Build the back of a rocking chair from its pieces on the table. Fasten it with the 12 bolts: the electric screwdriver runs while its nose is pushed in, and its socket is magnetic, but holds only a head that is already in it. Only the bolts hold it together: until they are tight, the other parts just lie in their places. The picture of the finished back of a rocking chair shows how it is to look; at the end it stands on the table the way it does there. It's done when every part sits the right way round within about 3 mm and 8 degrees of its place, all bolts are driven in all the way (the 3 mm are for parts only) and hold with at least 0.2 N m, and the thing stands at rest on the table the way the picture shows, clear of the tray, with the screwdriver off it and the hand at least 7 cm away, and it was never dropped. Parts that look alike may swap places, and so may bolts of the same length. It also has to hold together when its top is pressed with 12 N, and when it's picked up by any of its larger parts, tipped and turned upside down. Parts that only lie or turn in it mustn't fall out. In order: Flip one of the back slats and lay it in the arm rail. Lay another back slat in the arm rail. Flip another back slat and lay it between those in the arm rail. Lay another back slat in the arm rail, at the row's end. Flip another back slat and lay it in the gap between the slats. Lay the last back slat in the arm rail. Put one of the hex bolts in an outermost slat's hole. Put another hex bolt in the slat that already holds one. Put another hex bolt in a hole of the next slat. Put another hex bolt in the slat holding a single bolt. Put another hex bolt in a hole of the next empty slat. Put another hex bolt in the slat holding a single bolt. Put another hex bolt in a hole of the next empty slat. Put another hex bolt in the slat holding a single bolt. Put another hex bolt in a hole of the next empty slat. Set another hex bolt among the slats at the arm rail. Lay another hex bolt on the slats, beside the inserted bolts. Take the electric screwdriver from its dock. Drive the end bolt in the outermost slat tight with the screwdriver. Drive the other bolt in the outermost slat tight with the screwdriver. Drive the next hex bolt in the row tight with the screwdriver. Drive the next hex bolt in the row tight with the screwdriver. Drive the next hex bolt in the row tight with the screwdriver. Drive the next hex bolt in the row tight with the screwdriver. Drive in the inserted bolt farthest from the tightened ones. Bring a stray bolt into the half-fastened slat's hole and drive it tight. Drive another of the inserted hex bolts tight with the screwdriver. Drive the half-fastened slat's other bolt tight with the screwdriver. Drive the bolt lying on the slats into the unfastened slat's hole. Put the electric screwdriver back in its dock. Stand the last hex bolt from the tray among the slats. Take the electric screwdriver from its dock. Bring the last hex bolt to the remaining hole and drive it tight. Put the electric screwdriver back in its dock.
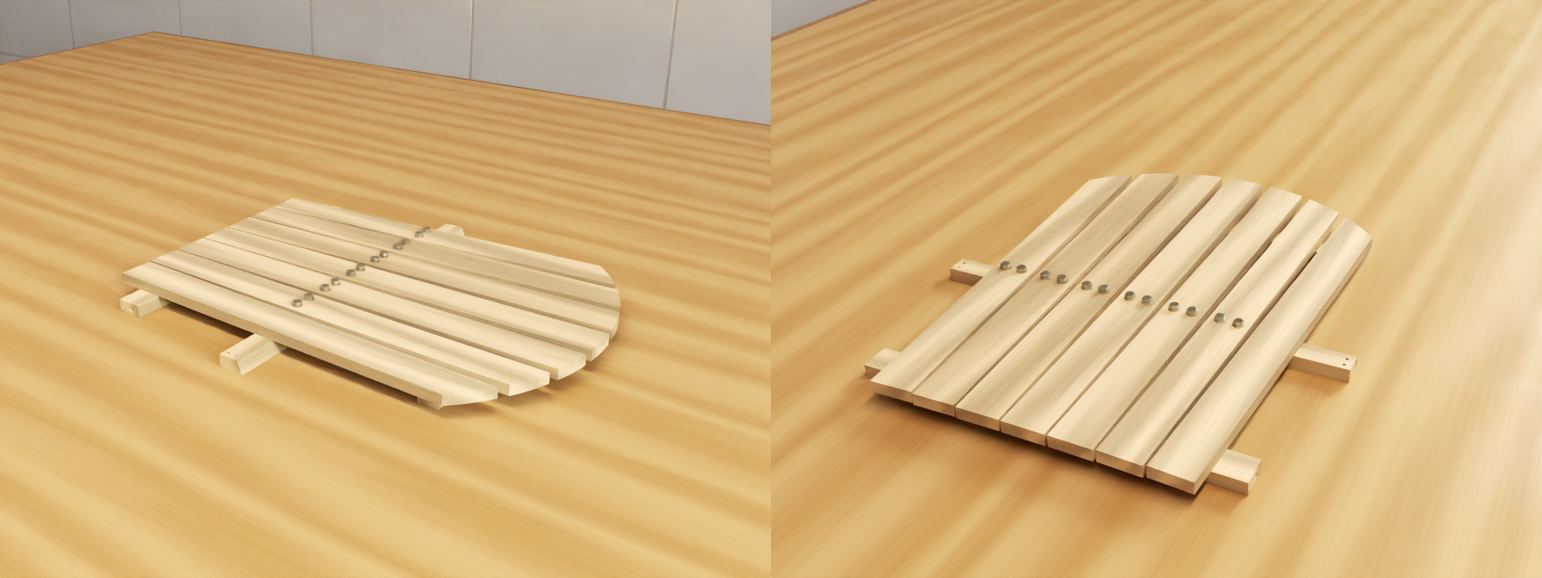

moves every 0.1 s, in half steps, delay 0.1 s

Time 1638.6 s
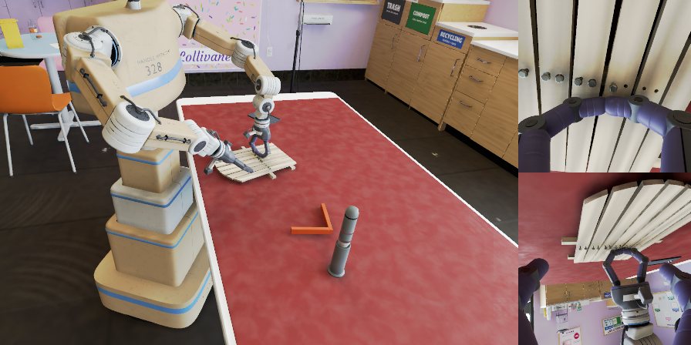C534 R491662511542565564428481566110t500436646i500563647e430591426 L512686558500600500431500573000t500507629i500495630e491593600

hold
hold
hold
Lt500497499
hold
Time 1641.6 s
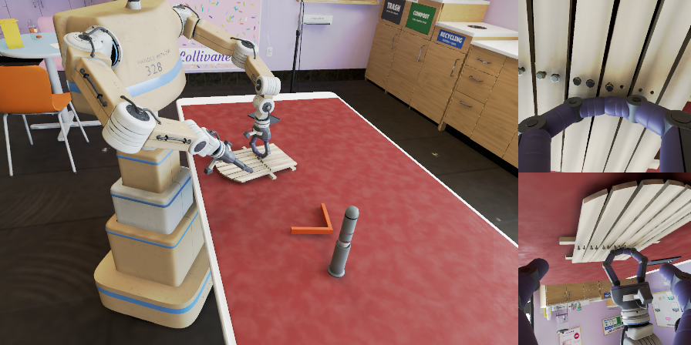C534 R491662511542565564428481566110t500436646i500563647e430591426 L512686558500600500431500573000t500505630i500496630e491593600

hold
hold
hold
hold
hold
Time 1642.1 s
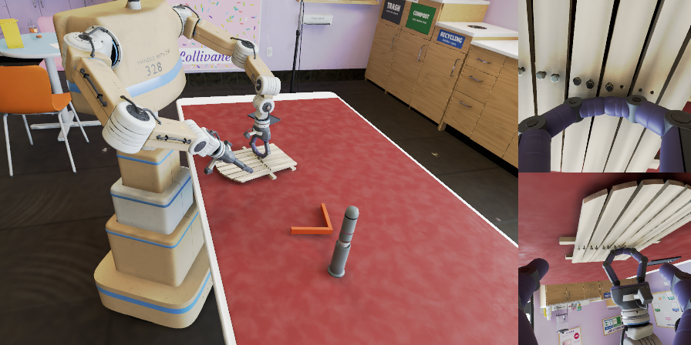C534 R491662511542565564428481566110t500436646i500563647e430591426 L512686558500600500431500573000t500505630i500496630e491593600

hold
hold
hold
hold
hold
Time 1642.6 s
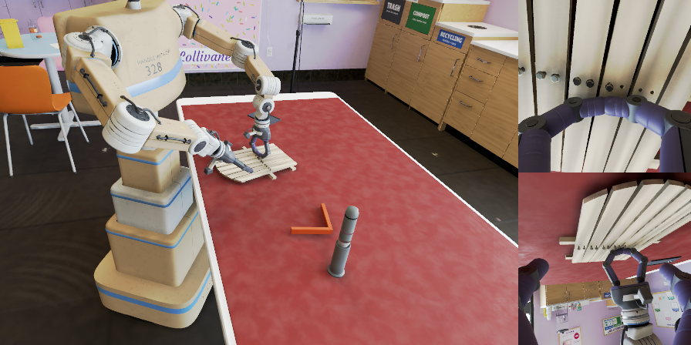C534 R491662511542565564428481566110t500436646i500563647e430591426 L512686558500600500431500573000t500505630i500496630e491593600

hold
hold
hold
hold
hold
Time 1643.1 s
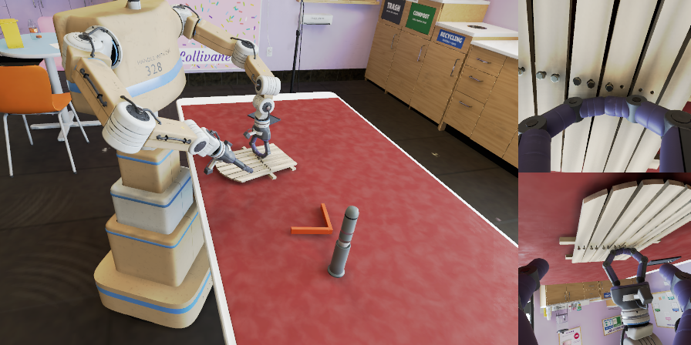C534 R491662511542565564428481566110t500436646i500563647e430591426 L512686558500600500431500573000t500505630i500496630e491593600

hold
hold
hold
hold
hold
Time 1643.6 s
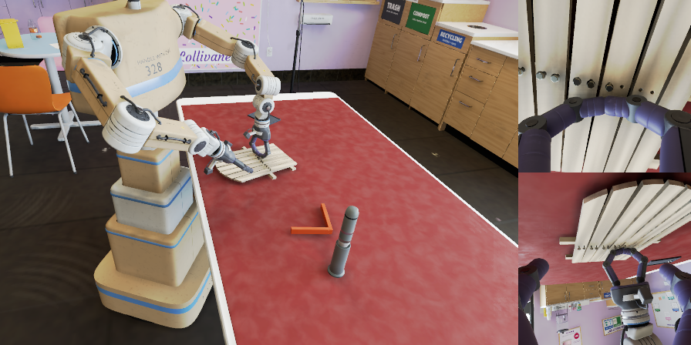C534 R491662511542565564428481566110t500436646i500563647e430591426 L512686558500600500431500573000t500505630i500496630e491593600

hold
hold
hold
hold
hold
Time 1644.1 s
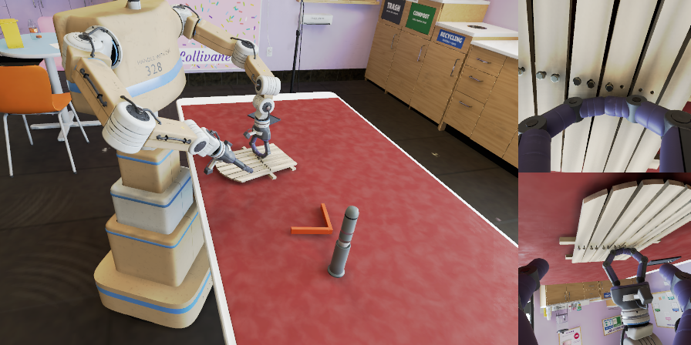C534 R491662511542565564428481566110t500436646i500563647e430591426 L512686558500600500431500573000t500505630i500496630e491593600

hold
hold
hold
hold
hold
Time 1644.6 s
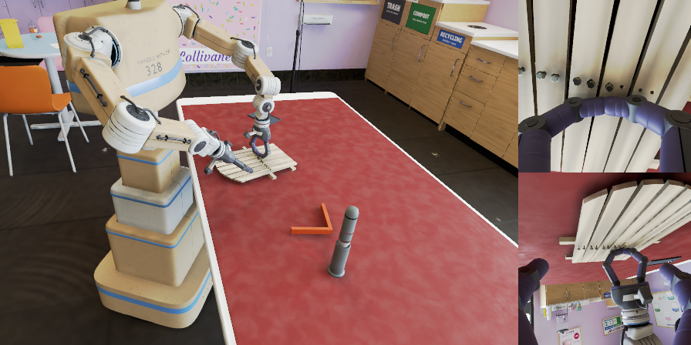C534 R491662511542565564428481566110t500436646i500563647e430591426 L512686558500600500431500573000t500505630i500496630e491593600

hold
hold
hold
hold
hold
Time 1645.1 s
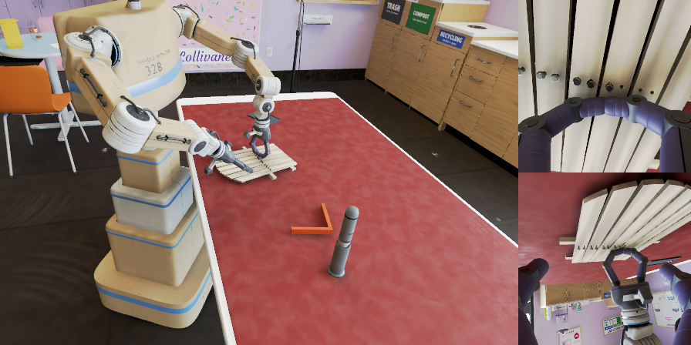C534 R491662511542565564428481566110t500436646i500563647e430591426 L512686558500600500431500573000t500505630i500496630e491593600

hold
hold
hold
hold
hold
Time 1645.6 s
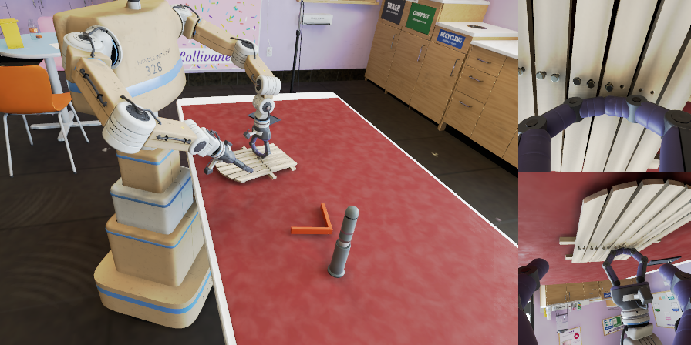C534 R491662511542565564428481566110t500436646i500563647e430591426 L512686558500600500431500573000t500505630i500496630e491593600

hold
hold
hold
hold
hold
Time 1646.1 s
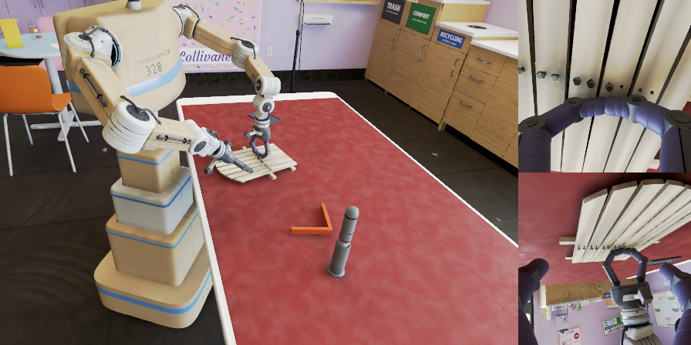C534 R491662511542565564428481566110t500436646i500563647e430591426 L512686558500600500431500573000t500505630i500496630e491593600

hold
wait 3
L498496501
L498494501
L498492501
L497490503
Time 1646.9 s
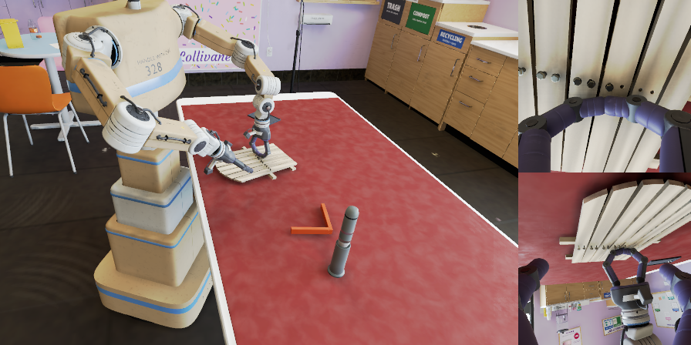C534 R491662511542565564428481566110t500436646i500563647e430591426 L512685558500600500431500573000t500505630i500496630e491593600

L497488503
L498486501
L498486501
L498484501e504486499
L498484501
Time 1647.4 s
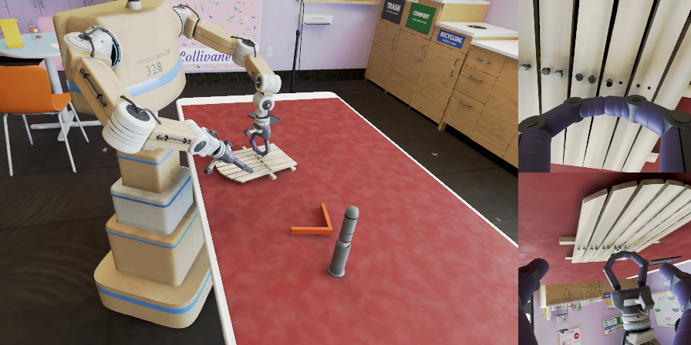C534 R491662511542565564428481566110t500436646i500563647e430591426 L512683558500600500431500573000t500505630i500496630e491591601

L497484503
hold
L498494501
hold
hold
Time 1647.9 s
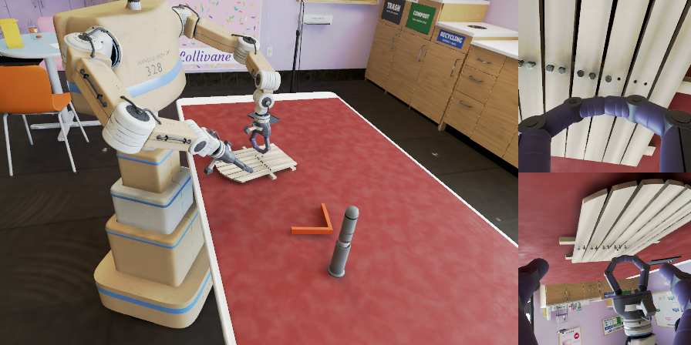C534 R491662511542565564428481566110t500436646i500563647e430591426 L512680558500600500431500573000t500505630i500496630e492589601

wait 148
L500492498500504500500t500499499i500502498
L504486493500510498500t500503500i500497500
L504486493500510498500t500508500i500492500
L501492496500506500500t500509501i500491501
hold
